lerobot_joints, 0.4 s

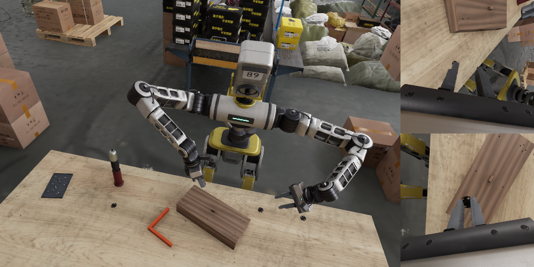R joints 127 44 -139 129 -70 38 -47, 337 -114 156, 1 38 -93, 94 32 14, 14. L joints 83 79 -96 112 -52 65 -21, 347 229 156, -11 -68 -72, -62 -52 59, 34. Torso joints 382. Base. Camera 1078 -28 1077, -75 -12 -65, -21 97 7
{"right_j1.pos": 127.4, "right_j2.pos": 44.1, "right_j3.pos": -139.3, "right_j4.pos": 129.1, "right_j5.pos": -70.2, "right_j6.pos": 37.5, "right_j7.pos": -46.9, "right_grip.pos": 13, "left_j1.pos": 83.0, "left_j2.pos": 79.1, "left_j3.pos": -95.5, "left_j4.pos": 112.2, "left_j5.pos": -52.4, "left_j6.pos": 65.4, "left_j7.pos": -21.3, "left_grip.pos": 30, "t1.pos": 381.5, "forward.pos": 0.0, "left.pos": 0.0, "turn_left.pos": 0.0}

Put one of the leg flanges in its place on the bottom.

{"right_j1.pos": 118.2, "right_j2.pos": 35.6, "right_j3.pos": -133.3, "right_j4.pos": 130.1, "right_j5.pos": -87.7, "right_j6.pos": 55.2, "right_j7.pos": -33.8, "right_grip.pos": 11, "left_j1.pos": 84.9, "left_j2.pos": 88.0, "left_j3.pos": -97.3, "left_j4.pos": 120.7, "left_j5.pos": -80.1, "left_j6.pos": 73.2, "left_j7.pos": -29.6, "left_grip.pos": 30, "t1.pos": 381.3, "forward.pos": -0.1, "left.pos": 0.0, "turn_left.pos": 0.0}
